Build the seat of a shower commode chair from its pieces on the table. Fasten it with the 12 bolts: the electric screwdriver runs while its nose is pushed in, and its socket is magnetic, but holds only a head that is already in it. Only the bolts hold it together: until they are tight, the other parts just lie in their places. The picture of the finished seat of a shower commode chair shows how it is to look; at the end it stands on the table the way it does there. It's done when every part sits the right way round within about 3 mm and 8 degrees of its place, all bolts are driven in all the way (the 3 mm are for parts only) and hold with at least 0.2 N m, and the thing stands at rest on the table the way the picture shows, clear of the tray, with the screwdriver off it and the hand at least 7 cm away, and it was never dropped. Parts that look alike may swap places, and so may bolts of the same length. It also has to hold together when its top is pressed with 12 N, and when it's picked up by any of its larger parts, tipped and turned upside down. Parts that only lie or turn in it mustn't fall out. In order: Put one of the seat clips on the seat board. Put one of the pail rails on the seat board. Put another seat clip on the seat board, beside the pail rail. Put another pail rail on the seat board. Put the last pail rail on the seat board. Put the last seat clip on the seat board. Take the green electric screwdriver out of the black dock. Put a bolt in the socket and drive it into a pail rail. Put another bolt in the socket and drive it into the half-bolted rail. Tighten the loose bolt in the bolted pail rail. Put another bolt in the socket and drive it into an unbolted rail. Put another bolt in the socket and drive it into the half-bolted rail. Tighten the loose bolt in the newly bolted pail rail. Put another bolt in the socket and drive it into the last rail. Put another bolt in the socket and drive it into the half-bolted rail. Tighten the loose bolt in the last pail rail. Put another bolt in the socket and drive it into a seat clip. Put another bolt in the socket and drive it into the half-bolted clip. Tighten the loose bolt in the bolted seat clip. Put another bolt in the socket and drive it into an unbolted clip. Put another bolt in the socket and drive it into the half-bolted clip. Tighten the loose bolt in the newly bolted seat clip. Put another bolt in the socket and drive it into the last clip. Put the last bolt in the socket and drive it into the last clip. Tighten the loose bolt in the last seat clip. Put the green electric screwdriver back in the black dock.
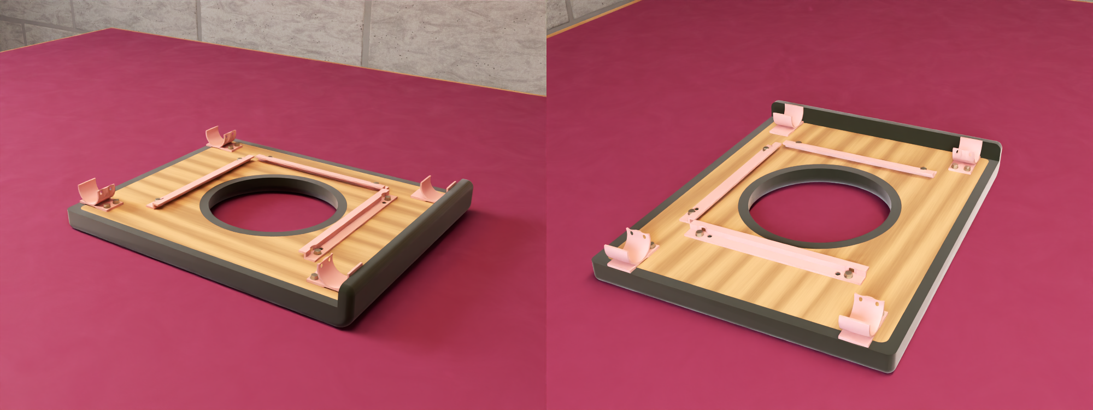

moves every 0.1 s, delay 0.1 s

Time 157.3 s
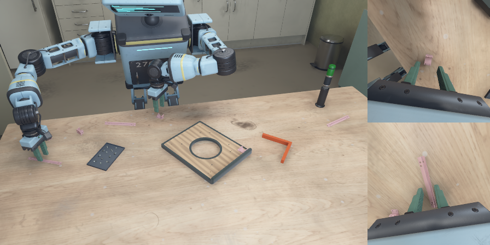C537 R350712475501600500477500403028e331639549 L467707552501600500455500410044e542639542

L500509501
hold
hold
hold
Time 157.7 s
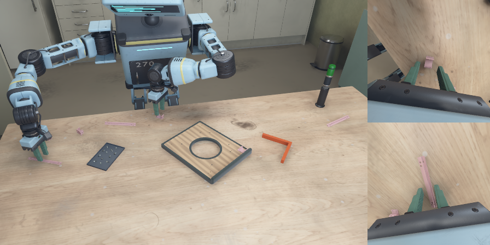C537 R350712475501600500477500403028e331639549 L467710553501600500455500410044e542640542

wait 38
L500501500
L500505500
L500510500500499501500
L500512500
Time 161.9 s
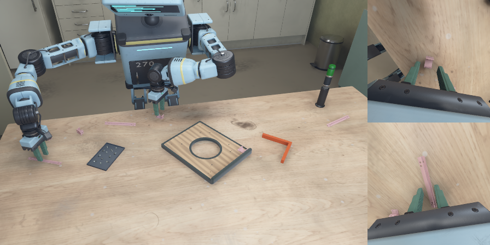C537 R350712475501600500477500403028e331639549 L467711553500600499456500410044e542642542

L500512501500499500500
L500512501
L499511501
L499507500
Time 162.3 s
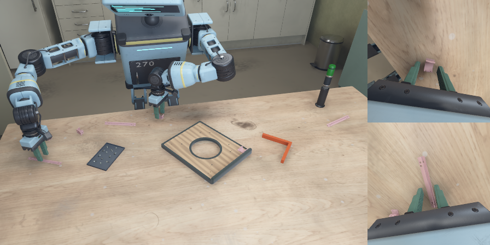C537 R350712475501600500477500403028e331639549 L467716553500600500457500410044e541645542

hold
hold
L500500500500500500494
hold
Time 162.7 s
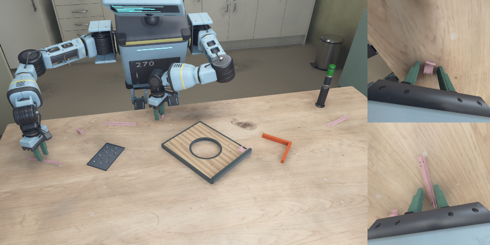C537 R350712475501600500477500403028e331639549 L467717553500600499457500410044e541646542

L500500500500500500494
L500500500500500500494
L500500500500500500494
L500500500500500500494
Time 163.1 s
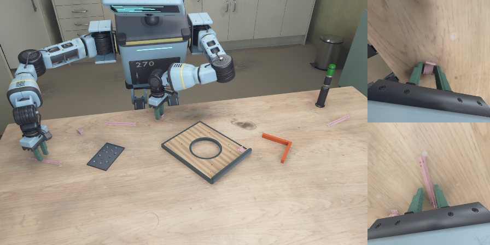C537 R350712475501600500477500403028e331639549 L467717553500600499457500410028e541646542

L500500500500500500494
L500500500500500500494
L500500500500500500494
hold
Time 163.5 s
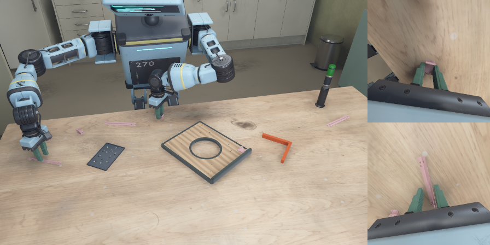C537 R350712475501600500477500403028e331639549 L467717553500600499457500410021e541646542

L500500500500500500494
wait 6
L500498500
L500493501
L501486501
L501476500
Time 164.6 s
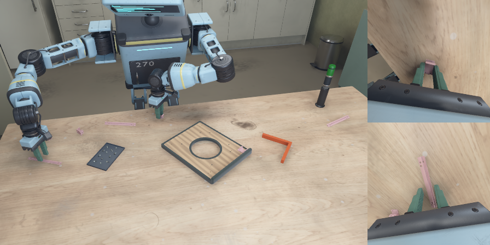C537 R350712475501600500477500403028e331639549 L467714553500600499457499410021e542644542

L501470497501498500500
L501471493501492500500
L503479488500484500500
L505489481500474500500e507491502
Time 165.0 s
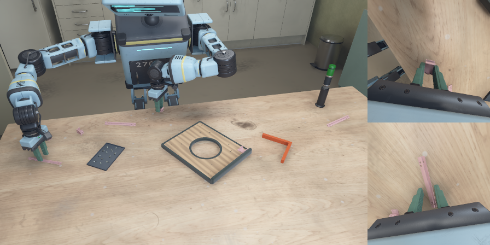C537 R350712475501600500477500403028e331639549 L467704551500600500464500407021e544638543

L506496476500466500500
L507499473500462500500
L508500472500461500500
L508499472500462500500
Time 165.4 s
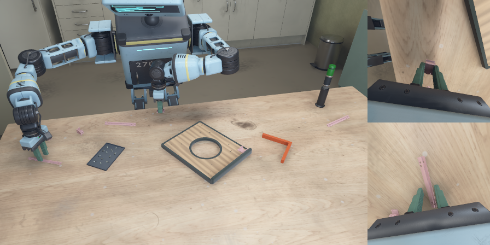C537 R350712475501600500477500403028e331639549 L470702541500600500515500401021e547637544

L508498473499462500500
L508499473499461500500
L507500472500461500500e501498500
L506501471500462500500
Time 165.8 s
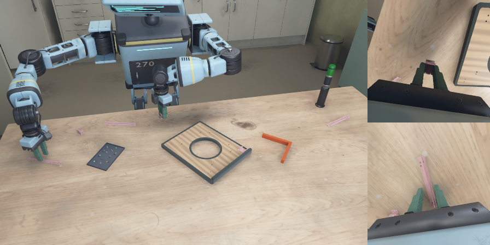C537 R350712475501600500477500403028e331640549 L474701527500600500572500430021e549637544

L506501471500462500500
L506500471500461500500
L506500472500461500500
L506500473499462500500
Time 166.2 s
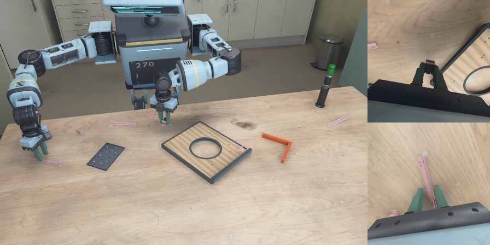C537 R350712475501600500477500403028e331640549 L476702516500600500597500474021e548638544

L506501474499462500500
L505500474500461500500
L505500473500461500500
L506500472500462500500e490498497
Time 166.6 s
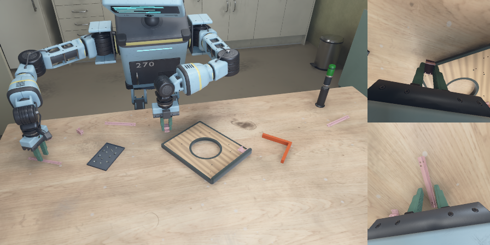C537 R350712475500600500477500403028e331640549 L479702503500600500592500538021e545639543

L506503475500467500500
L504508484500478500500
L503513493500489499500
L502511497499496500500
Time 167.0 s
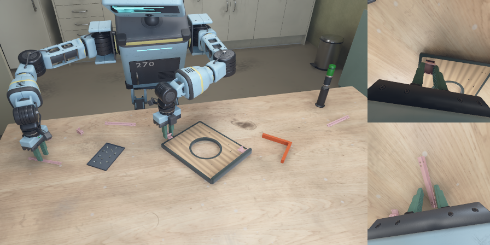C537 R350712475501600500477500403028e331640549 L481704496500600501574499567021e542640542

L501508499
hold
hold
hold
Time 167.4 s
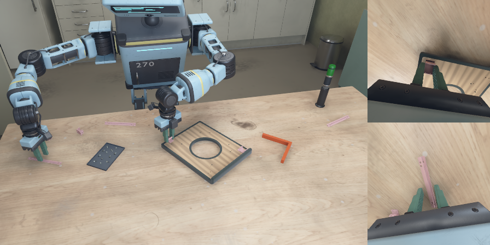C537 R350712475501600500477500403028e331640549 L481707496500600500573500568021e542641542

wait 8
L499503500
L499506500500500499500
L499508500
L500508500
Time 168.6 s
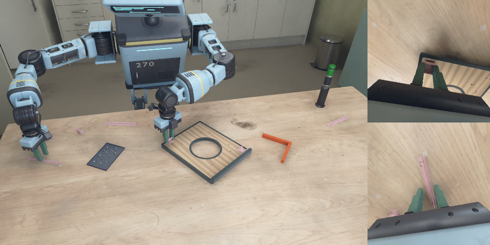C537 R350712475501600500477500403028e331640549 L481709496501600500573500568021e541642542

L500507500
L500505500
L499503501
L498503502
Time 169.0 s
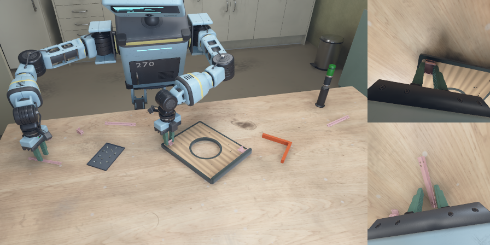C537 R350712475501600500477500403028e331640549 L481711496501600500573500568021e541644542

L498503502
L499503501
hold
hold
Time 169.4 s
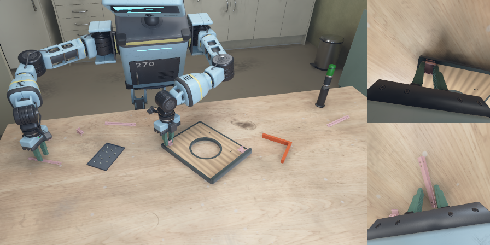C537 R350712475501600500477500403028e331640549 L480712496501600500573500568021e541644542

hold
hold
hold
hold
L500501500
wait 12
L500502501
L500502502500499500500
hold
hold
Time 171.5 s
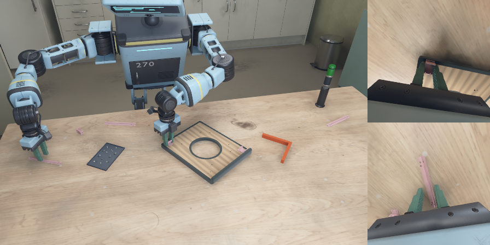C537 R350712475501600500477500403028e331640549 L480712497501600500572500569021e541644542

hold
hold
hold
hold
hold
hold
hold
hold
hold
hold
L499502501500501500500
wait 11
L499502500501500500514
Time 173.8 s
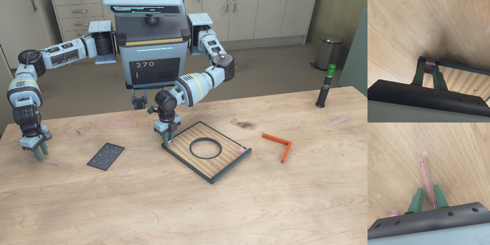C537 R350712475501600500477500403028e331640549 L480712497500600500573500569021e541644542

L499502500500500500512
hold
hold
hold
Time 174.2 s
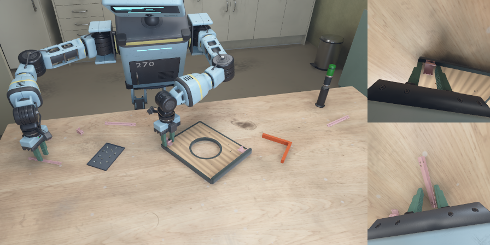C537 R350712475501600500477500403028e331640549 L480713497500600500573500569033e541645542

L500500500
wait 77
L500497500
L500491500
L500480500
L500467501
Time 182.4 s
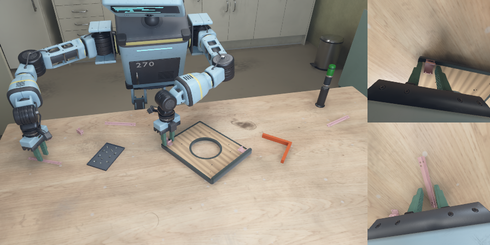C537 R350712475501600500477500403028e331640549 L480710497500600500573500569033e542642542

L499459500
L500459499
L500465498
L500476498
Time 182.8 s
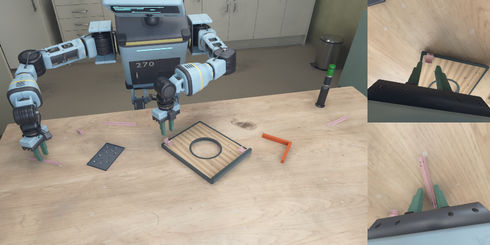C537 R350712475501600500477500403028e331640549 L480693497500600499573500569033e542634542

L500487499
hold
hold
L500500500
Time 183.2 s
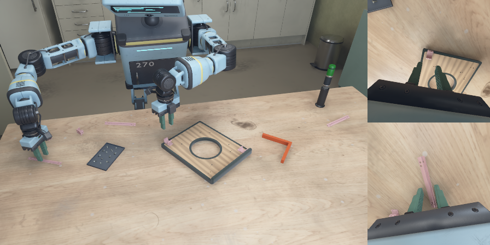C537 R350712475501600500477500403028e331640549 L480688496500600500573500569033e542632542

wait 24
R500501500
R500505500501500500500
R500511501502500499500
R500512501502500499500
R500509500
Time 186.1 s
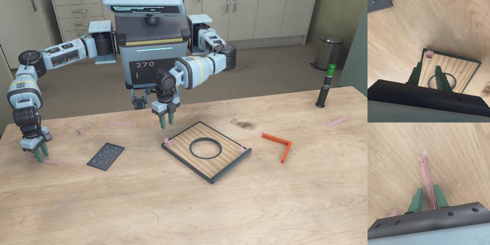C537 R350716476501600502477502403028e332641547 L480688496500600500573500569033e542632542

R500506500501500500500
R500504501
hold
R500501500
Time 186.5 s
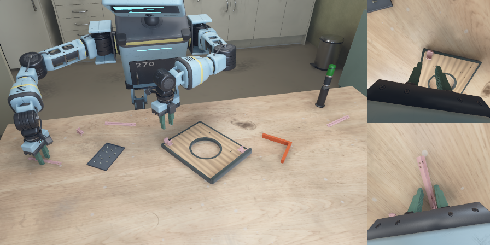C537 R350718476501600503477503403028e332642547 L480688496500600500573500569033e542632542

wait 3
R500501500500500500486
hold
hold
R500501500
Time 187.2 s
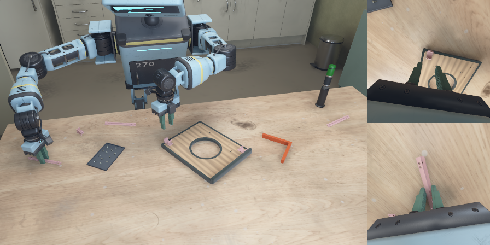C537 R350718475501600502477503403015e332642547 L480688496500600500573500569033e542632542

R500501500500500500497
R500499500498500500500
R500499500497499501495
R500499500
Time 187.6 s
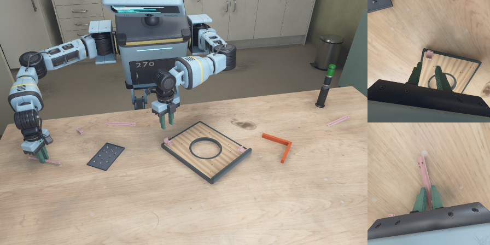C537 R350716476500600500477500403009e332641548 L480688497500600500573500569033e542632542

R500501500499500500500
R500501500
R500500501
R500500502
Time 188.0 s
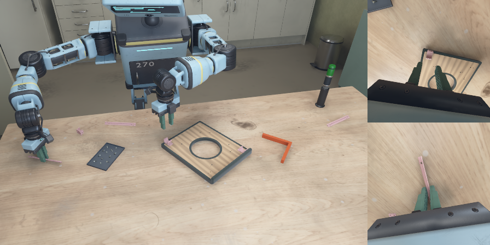C537 R350716476501600499477500403008e331641549 L480688496500600500573500569033e542632542

R501500503
R500500500
hold
hold
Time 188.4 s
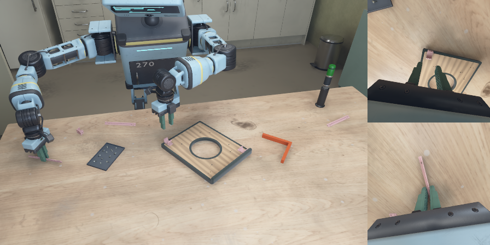C537 R350716476501600499477499403008e331641549 L480688496500600500573500569033e542632542

hold
hold
hold
hold
R500500502
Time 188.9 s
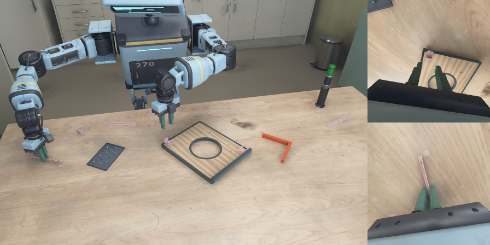C537 R350716476501600499477499403008e331641549 L480688496500600500573500569033e542632542

R501500505
R501499505
R501499504
R501500503
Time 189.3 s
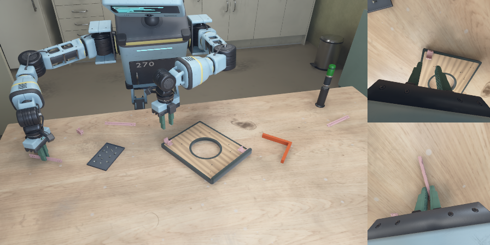C537 R350716478501600499477499403008e330641551 L480688496500600500573500569033e542632542

R501501503
R501501503
R500500504500500500505
R500500504
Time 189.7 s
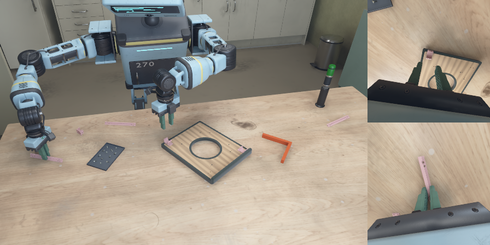C537 R350716479501600499477499403010e329641552 L480688496500600500573500569033e542632542

R501500503500500500504
R501501501
R500501501501500500509
hold
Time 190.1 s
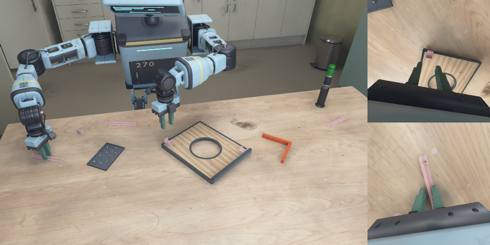C537 R351717480501600499477499403024e328641552 L480688496500600500573500569033e542632542

hold
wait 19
R500500499499501500500
R500501499
hold
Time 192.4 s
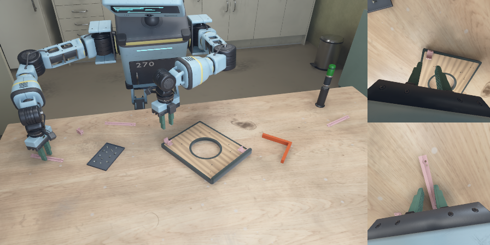C537 R351717480501600499476499403026e328641552 L480688496500600500573500569033e542632542

hold
R500500500500500500494
hold
R500500500500500500494
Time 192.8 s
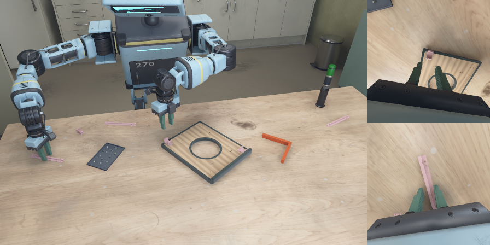C537 R351717480501600499476499403020e328641552 L480688496500600500573500569033e542632542

R500500500500500500494
R500500500500500500494
hold
R500500500500500500496
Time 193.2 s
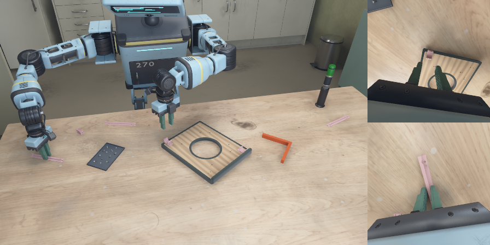C537 R351717480501600499476499403012e328641552 L480688496500600500573500569033e542632542

hold
R500500500500500500497
hold
hold
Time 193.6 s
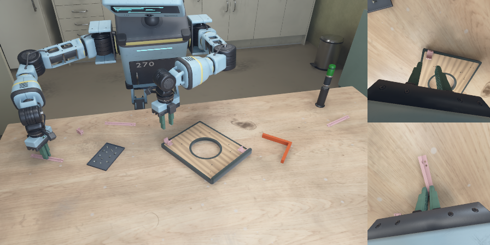C537 R351717480501600499476499403006e328641552 L480688496500600500573500569033e542632542

R500500500500500500504
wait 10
R500497500
R501491499
R501481499
R500471500
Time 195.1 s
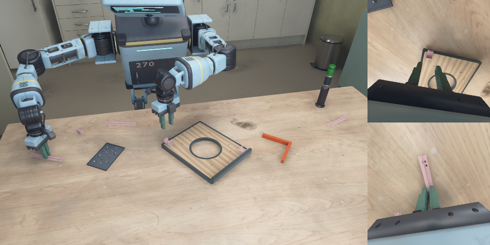C537 R351714480501600499476499403006e328640553 L480688496500600500573500569033e542632542

R499462501
R500457501
R500459500
R500466501
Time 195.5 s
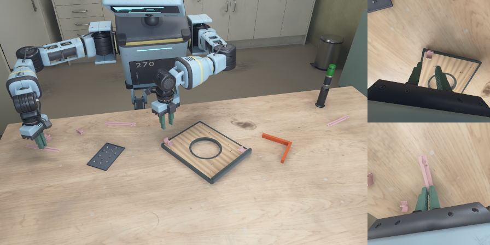C537 R351698480501600498476499403006e327636555 L480688496500600500573500569033e542632542

R500476501
R501485500
R501493500
R500498500
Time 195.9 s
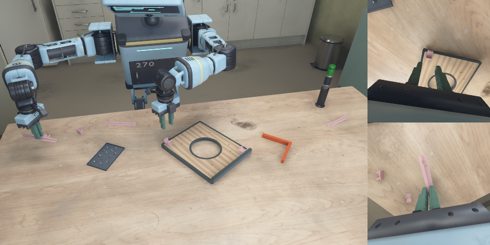C537 R351688481501600499476499403006e327635555 L480688496500600500573500569033e542632542

hold
hold
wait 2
B501501500
B503505500
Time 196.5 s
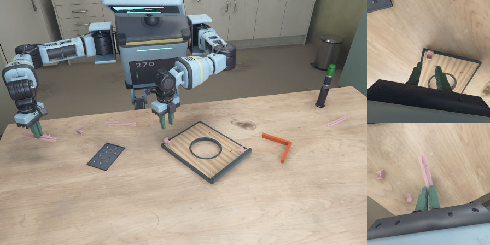C537 R351688480501600499476499403006e327635555 L480688496500600500573500569033e542632542

B505510500
B508514500
B511518500
B513523500
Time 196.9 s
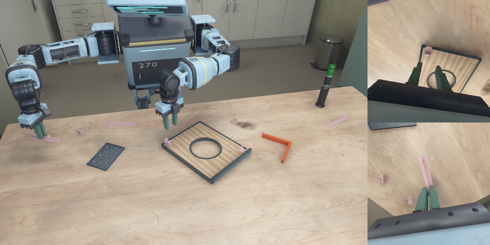C537 R358688478501600499476499403006e333635553 L487688494501600500573500569033e548632540

B515526500
B517529500
R501499500 B519532500
B520535500
